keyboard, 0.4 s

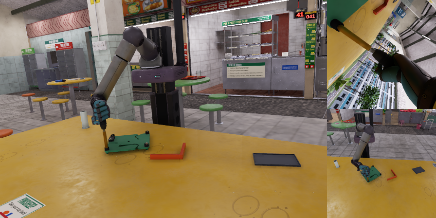R -316 247 1007, -39 8 -92, 92 4 -39, 0, tips 35 64 102, 20 39 66, 6 39 66, -10 35 60, -23 36 56. Base. Camera 421, -2 22 98, 100 8 0

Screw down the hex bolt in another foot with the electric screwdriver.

> f1 ring 1 0 1
